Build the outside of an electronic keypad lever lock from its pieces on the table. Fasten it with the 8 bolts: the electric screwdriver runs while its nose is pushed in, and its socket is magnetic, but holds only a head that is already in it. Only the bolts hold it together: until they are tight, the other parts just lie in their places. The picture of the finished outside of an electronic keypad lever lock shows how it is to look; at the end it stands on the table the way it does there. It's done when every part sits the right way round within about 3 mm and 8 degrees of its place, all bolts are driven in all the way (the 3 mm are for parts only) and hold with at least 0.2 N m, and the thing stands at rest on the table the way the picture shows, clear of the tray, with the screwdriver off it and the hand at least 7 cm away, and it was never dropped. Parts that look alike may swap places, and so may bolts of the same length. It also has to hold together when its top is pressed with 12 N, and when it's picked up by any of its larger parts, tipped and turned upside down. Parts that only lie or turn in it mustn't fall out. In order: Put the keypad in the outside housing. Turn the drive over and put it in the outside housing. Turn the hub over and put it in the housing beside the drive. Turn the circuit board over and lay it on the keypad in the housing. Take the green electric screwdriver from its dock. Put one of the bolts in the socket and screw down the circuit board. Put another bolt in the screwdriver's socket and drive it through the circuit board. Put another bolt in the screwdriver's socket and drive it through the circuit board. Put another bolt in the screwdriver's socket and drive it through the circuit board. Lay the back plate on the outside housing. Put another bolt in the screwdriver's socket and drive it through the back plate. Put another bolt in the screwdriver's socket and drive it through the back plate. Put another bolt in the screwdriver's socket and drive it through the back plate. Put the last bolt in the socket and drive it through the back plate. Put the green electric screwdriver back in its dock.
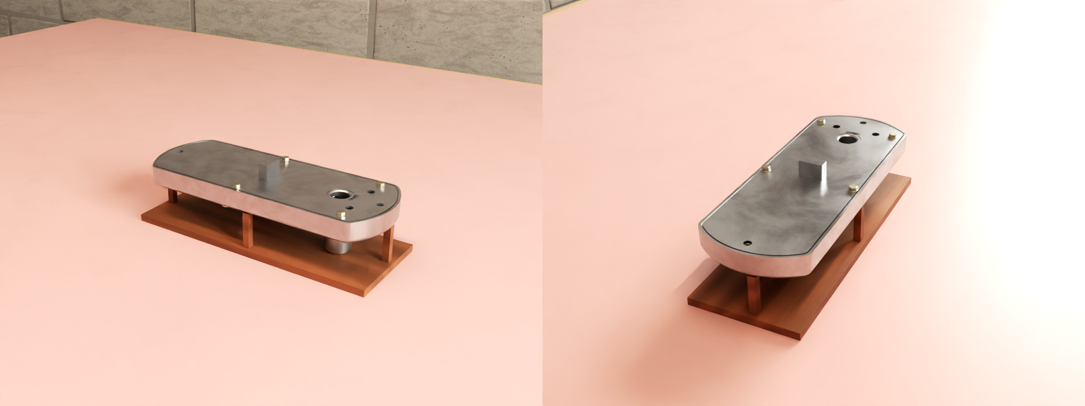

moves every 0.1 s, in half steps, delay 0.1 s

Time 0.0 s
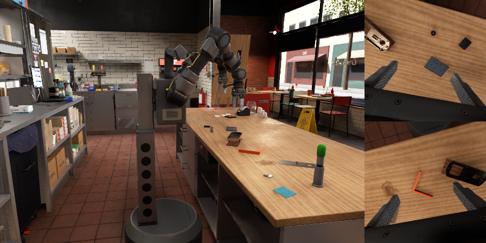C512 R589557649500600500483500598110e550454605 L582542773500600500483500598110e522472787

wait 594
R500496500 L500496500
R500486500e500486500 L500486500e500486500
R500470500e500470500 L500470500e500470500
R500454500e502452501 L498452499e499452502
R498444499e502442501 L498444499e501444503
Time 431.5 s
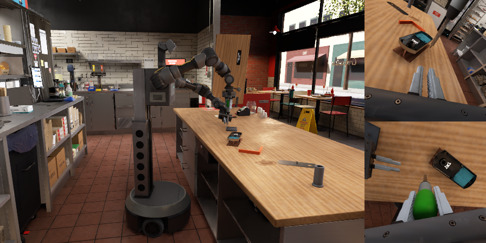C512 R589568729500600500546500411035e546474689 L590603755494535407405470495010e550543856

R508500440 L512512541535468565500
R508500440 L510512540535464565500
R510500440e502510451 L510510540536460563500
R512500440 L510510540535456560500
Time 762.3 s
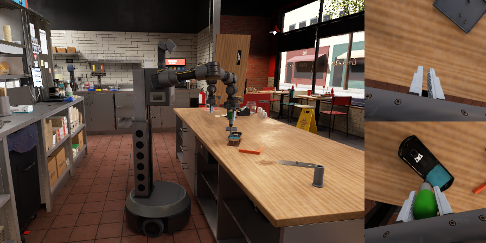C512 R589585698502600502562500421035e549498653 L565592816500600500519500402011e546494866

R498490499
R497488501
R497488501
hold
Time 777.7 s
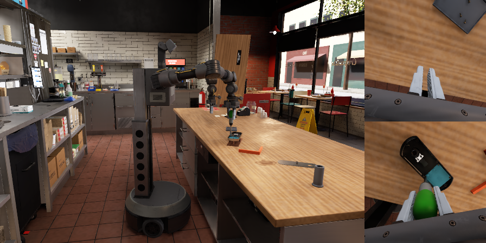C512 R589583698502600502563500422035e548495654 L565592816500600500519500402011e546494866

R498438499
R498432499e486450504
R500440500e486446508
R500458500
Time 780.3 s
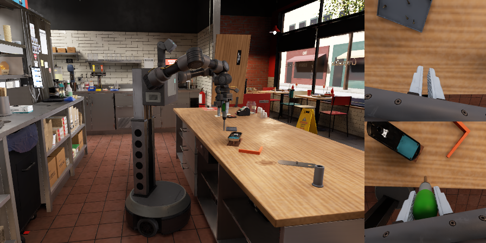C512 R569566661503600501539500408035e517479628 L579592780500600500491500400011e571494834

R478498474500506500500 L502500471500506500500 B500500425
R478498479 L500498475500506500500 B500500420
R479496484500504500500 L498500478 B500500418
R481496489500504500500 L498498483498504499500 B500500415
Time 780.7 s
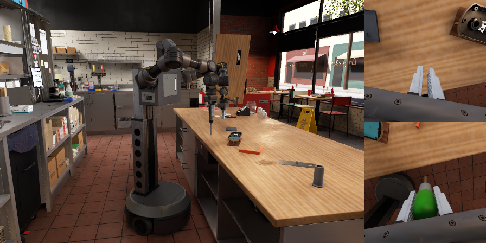C512 R543566632503600500515500401035e484480613 L582592746500600500466500406011e586494800

R486496492 L498500487 B500500414
R489498496500502500500 L499498490500502500500 B500500412
R492498498500502500500 L497500494500502500500 B500500413
L497498496 B500500413
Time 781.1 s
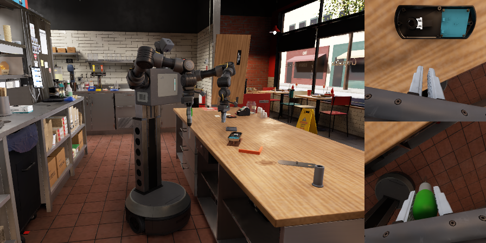C512 R508566611503600500488500401035e446480606 L577592710500600500443499418011e594494762

B500500415
R503496504 L502498505 B500500416
R507496504500498500500 L504500509500498500500 B500500420
R514496503 L507500513 B500500425
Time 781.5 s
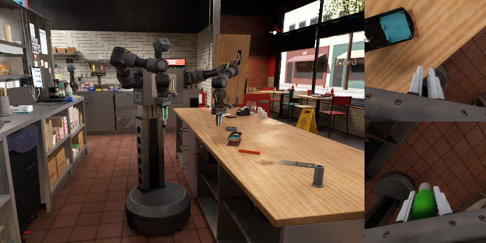C512 R471566601503600499463500407035e411480611 L562592679499600500424499435011e592494725

R520498504500496500500 L510500515500496500500 B500500428
R523498504500496500500 L512500516500496500500 B500500434
R526498503500494500500 L514500519500494500500 B500500440
R529496502 L518500521500494500500 B500500446
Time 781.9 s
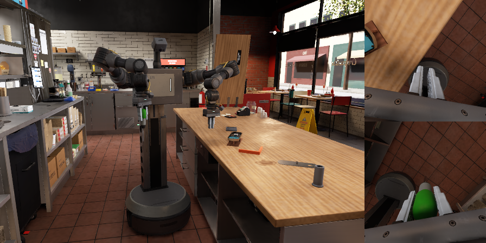C512 R443566599503600499447500415035e386480621 L547592659499600500413499450011e586494698

R531498501498494499500 L520498522500494500500 B500500454
R535498499498494499500e535494499 L524500522500494500500 B501500461
R540498497499492502500 L526500523500494500500 B501500469
R541496495499492502500 L528500524500492500500 B500500477
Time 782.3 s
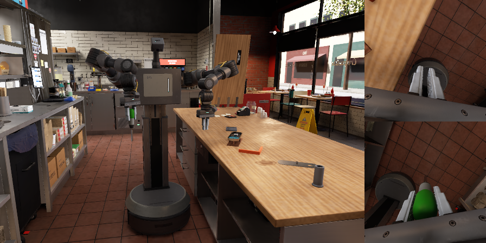C512 R428566600503600498438500421035e374480630 L538592650500600500409500459011e581494683

R541498495500492500500 L528500527500492500500 B499500485
R542496498500492500500 L530500528500492500500e524496527
R540496497500492500500 L527500526500492500500
R536498497500494500500 L522500521
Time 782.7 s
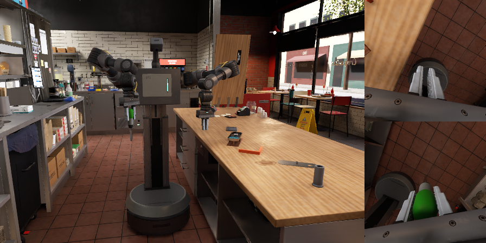C512 R429566600503600498439500421035e376479633 L538592650500600500409500459011e583495682

R524500497500496500500 L516500516500496500500
R512498500
L501498503
hold
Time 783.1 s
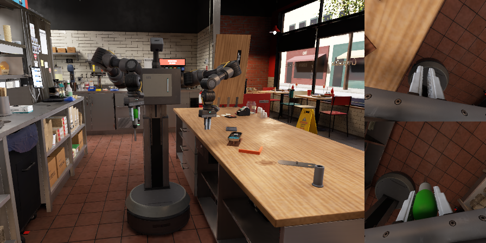C512 R434566600502600498442500419035e382479632 L542592653499600500410499456011e586494686

L499500502
R500498500
hold
hold
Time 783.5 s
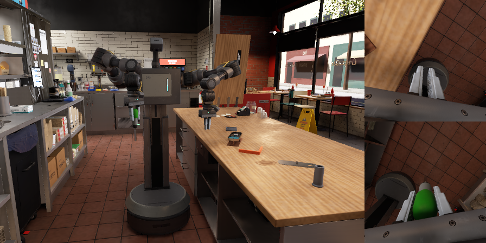C512 R434566600503600498442500419035e382479632 L542592654500600500410500456011e586494686

hold
hold
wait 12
B504500500
B512500501
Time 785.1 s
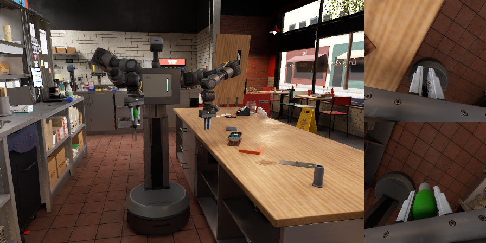C512 R434566600503600498442500419035e382479632 L542592654500600500410500456011e586494686

R503498499 B522500501
L504502497 B532500502
R504502493 B541500502
R503502495 B549500503
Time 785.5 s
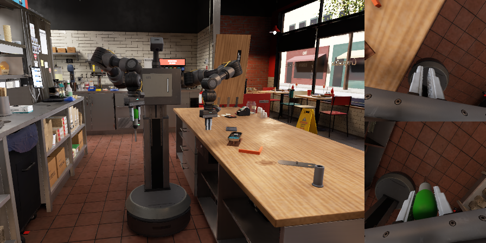C512 R436566592503600498442500419035e384479624 L544592647500600500410500456011e588494678

R504500497 B556500503
R503500499500498500500 L502500501500498500500 B563500504
B568500504
R502500496 L503504499 B570500504
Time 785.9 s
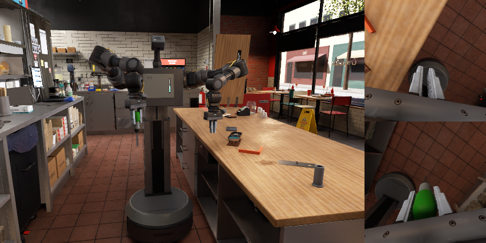C512 R443566570503600498443500418035e390479601 L549592625500600500411500454011e593494657

R503498499 L502502501 B572500505
B571501505
B571501505
B567500503
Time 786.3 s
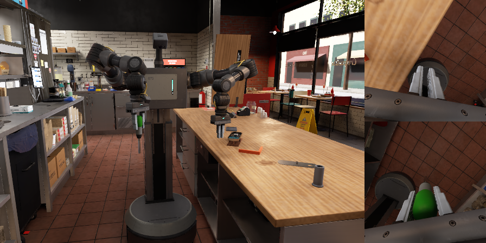C512 R451566540503600498444500417035e398479572 L557592598500600500412500453011e600494631

R497498501 L498498499 B563500501
R495498502 L496498498 B557500503
B550500504
B542500503
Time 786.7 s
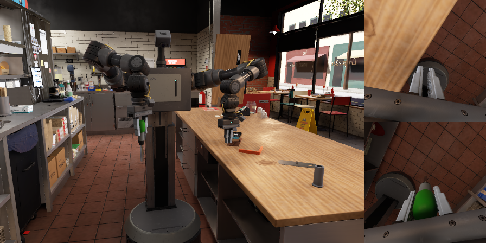C512 R458566514503600498445500416035e404479545 L563592572500600500412500452011e606494606

B532500502
L498498504 B522500501
R495496504 L496498503500502500500 B512500500
R493494505498502499500 L495496502
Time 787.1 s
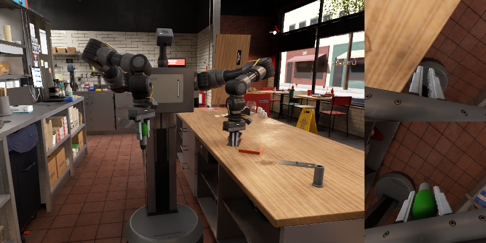C512 R462566500503600498446500416035e408479531 L567592559499600500413500451011e610494593

hold
hold
hold
R501500498
